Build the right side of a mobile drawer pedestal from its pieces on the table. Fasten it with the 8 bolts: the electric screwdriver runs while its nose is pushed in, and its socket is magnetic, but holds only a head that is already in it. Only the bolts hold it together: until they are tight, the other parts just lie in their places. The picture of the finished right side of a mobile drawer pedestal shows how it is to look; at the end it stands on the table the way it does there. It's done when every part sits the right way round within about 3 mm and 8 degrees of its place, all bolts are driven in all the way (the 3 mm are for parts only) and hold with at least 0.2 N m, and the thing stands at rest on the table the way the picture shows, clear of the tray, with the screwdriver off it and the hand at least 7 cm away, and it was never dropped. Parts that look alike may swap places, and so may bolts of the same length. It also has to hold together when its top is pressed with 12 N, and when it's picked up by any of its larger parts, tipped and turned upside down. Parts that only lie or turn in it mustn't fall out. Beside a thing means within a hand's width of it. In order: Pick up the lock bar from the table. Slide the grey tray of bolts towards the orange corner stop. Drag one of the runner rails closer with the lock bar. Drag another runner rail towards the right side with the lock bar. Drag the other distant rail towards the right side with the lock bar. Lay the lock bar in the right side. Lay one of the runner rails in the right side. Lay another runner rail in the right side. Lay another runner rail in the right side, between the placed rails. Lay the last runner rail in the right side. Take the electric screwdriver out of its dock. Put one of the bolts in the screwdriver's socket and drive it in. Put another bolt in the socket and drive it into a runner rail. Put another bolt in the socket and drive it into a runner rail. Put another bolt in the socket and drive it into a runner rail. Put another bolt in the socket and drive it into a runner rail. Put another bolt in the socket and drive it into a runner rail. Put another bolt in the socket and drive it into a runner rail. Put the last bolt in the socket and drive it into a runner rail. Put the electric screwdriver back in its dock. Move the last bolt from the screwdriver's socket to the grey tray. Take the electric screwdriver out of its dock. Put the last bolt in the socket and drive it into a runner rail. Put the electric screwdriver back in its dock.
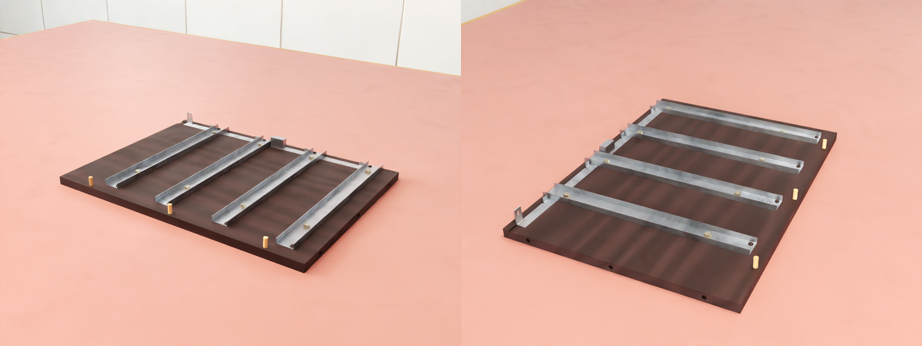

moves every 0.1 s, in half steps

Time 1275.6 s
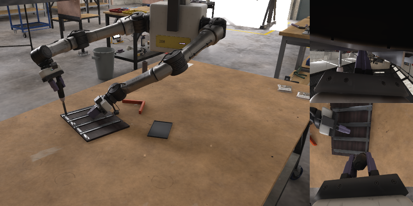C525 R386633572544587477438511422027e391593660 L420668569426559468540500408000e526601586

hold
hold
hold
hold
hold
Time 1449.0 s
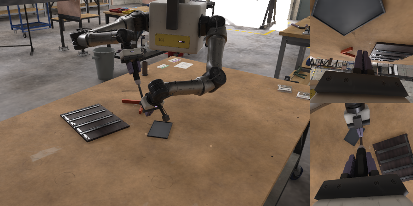C525 R478610574528582451413500451028e398587642 L493652549474584547414501450002e571618575

L491484509528500516500
L491484509530500517500
L492486507526500515500
L496490505519500511500
L498494504510500507500
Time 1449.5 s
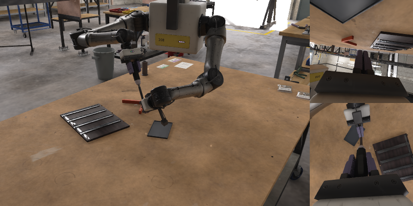C525 R477610574528582451413500451028e398587642 L491648552463566565413501450002e568619576

hold
hold
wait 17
L499496502
L497492505
L497490505
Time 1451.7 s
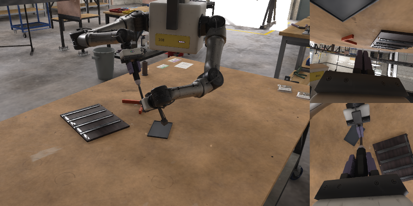C525 R477610574528582451413500451028e398587642 L491647552463566565413501450002e569619576

L498490504
L498490504
L498492504
L498494504497500496500
L499496502492500494500
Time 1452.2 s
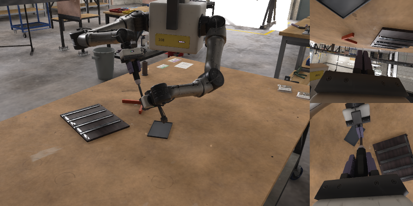C525 R477610574528582450413500451028e398587643 L491646553463567565414501450002e569619576

L500496500487500494500
L501496498486500493500
L501496498488500492500
L499496497486500491500
L499496497486500493500e506486492
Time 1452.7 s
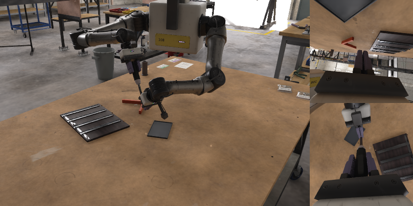C525 R477610574528582451413500451028e398587643 L491645553469577556414502450002e570618575

L499496497486500493500
L501496498487500494500
L500496500488500492500
L500496500486500491500
L501494498486500493500
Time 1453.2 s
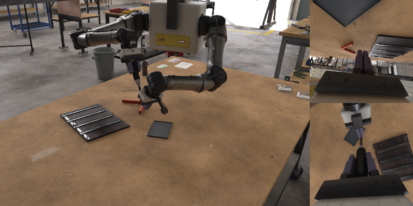C525 R477610574528583451413500451028e398586643 L491645552474585545414501449002e571615573

L501496498491500496500
hold
L500498500
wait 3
L499496502
L499494502
L498492504
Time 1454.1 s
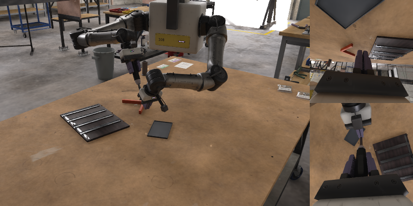C525 R477610574528582451413500451028e398586643 L492644552476588542414501449002e572615573

L496490505
hold
hold
hold
L500498500
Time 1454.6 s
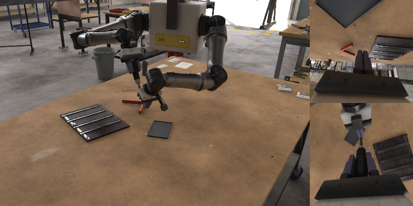C525 R477610575528582451413500450028e398586643 L491644553477588541414501449001e572615573

L501502498
L502504496
L502502496
hold
L501500498
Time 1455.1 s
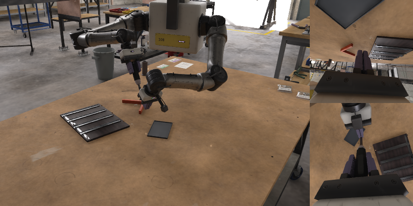C525 R478610574528582450413500451028e398587643 L492644552476588542414501449002e572615573

hold
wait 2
L501502498
L501504498
L501504498
hold
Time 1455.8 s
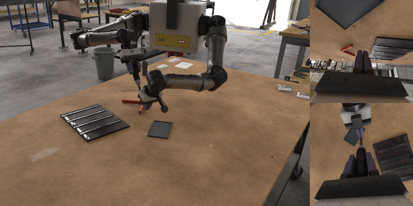C525 R477610574528583451413500451028e398587642 L492645552476587542414501449002e572615573

hold
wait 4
L501502498
L502504496
L502506496502500501500
L501504498507500503500
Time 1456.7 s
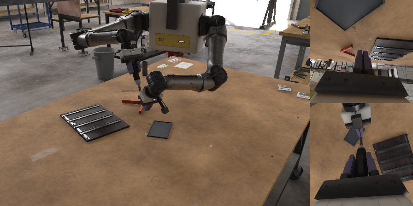C525 R478610574528582451413500451028e398587642 L492646551476587543414501449002e572615573

L497504501515500510500
L499506502524500514500
L498508504528500516500
L498510504530500517500
L496508503524500514500
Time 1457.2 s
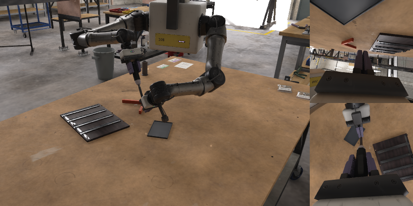C525 R478610574528582451413500451028e398587642 L492648552467574559414501450002e570618575

L497504501519500511500
L497502501510500507500
hold
L500500500
hold
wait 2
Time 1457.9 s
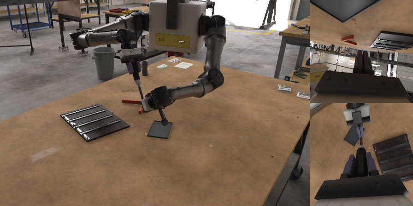C525 R477610574528582451413500451028e398587642 L491648552463566565414501450002e569619576

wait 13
L499498502
L497490505
L497486505500502500500
L497488505
L496492503
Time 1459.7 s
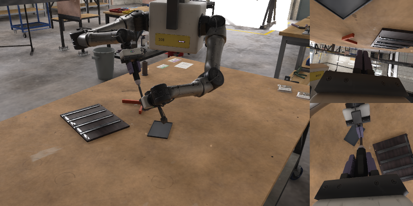C525 R477610574528582451413500451028e398587642 L491646553463566565413501450002e569619576

L496494503
L499494502498500499500
L499496502493500497500
L500496500487500494500
L500496500486500491500
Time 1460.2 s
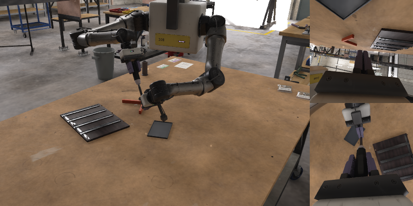C525 R477610574528583451413500451028e398586643 L491645553466572561413501450002e570618576

L501496498486500491500
L499496497486500493500
L499498497487500494500
L500498500487500494500
L500498500488500492500
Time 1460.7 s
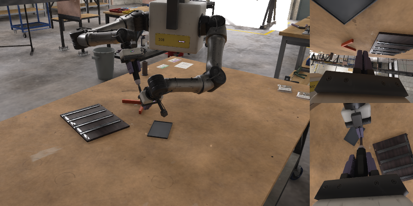C525 R477610574528583451413500451028e398586642 L491645553471581551413501450002e571617574

L501496498486500491500
L499496497486500491500
L501496498486500493500
L500496500489500495500
hold
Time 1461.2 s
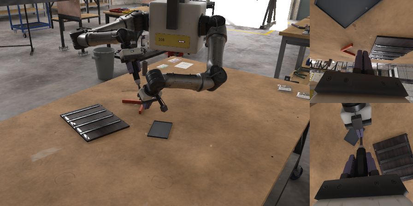C525 R477610574527583451413500451028e398586642 L491644552477588542414501450002e571615573

hold
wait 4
L498494504
L497492505
L496492505
L496492505
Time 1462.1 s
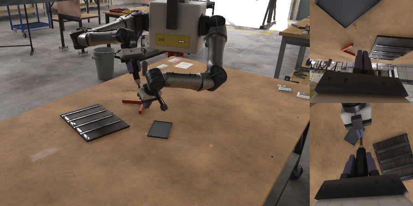C525 R477610575528583451413500451028e398586643 L491644553477588541414501450002e571615573

hold
L497496501
L501500498
L501502498
L501504498
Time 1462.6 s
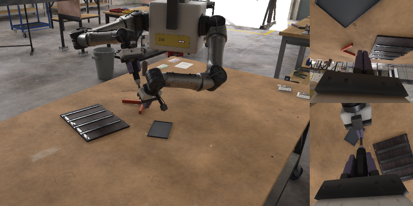C525 R477610574528583451413500451027e398586643 L491644553477588542414501450001e571615573

L501504498
hold
hold
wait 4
L501502498500500500514
L501502498500500500508
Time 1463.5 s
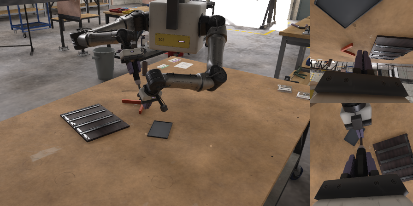C525 R478611574528582451413500451027e398587642 L491644552476587542413501450002e571615573

hold
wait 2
R500498500
hold
hold
L501502498
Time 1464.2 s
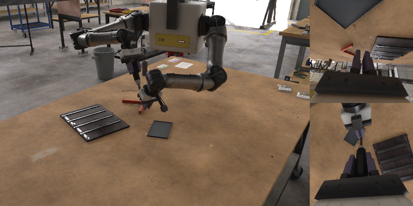C525 R478610574528582451413500451027e398587642 L492645552476588542414501450010e571615573

L503510495
L504516491504500502500
L503516493511500505500
L502512496519500511500
L501512498524500514500
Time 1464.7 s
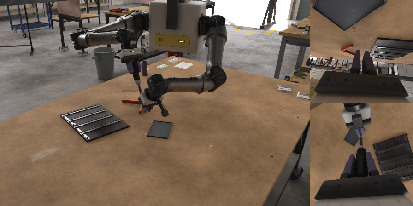C525 R478610574528582451413500451027e398587642 L492647551474585547413501450010e571617574

L501512498526500515500
L499512497526500515500
L499510497523500513500
L500508500517500511500
L502504501510500507500
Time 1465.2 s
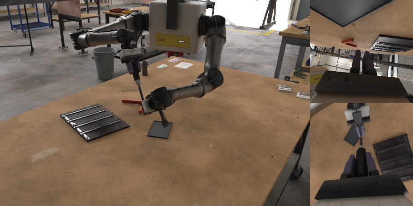C525 R478610574528582451413500451027e398587642 L492651551464568564413501450010e568619576

hold
hold
hold
hold
hold
hold
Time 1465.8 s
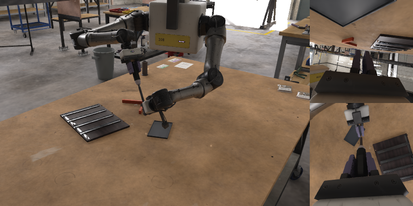C525 R478610574528582451413500451027e398587642 L493651551463566565413501450010e568619576

hold
hold
hold
hold
hold
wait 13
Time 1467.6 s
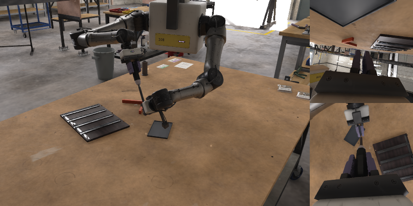C525 R478610574528582451413500451027e398587642 L493651551463566565413501450010e568619576

hold
hold
hold
hold
hold
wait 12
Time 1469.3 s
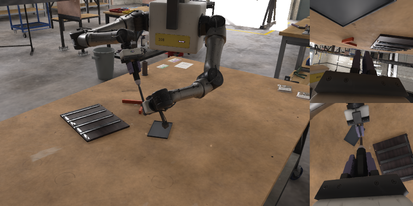C525 R478610574528582451413500451027e398587642 L493651551463566565413501450010e568619576

hold
hold
hold
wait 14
L497500501504500502500
L497500501507500503500
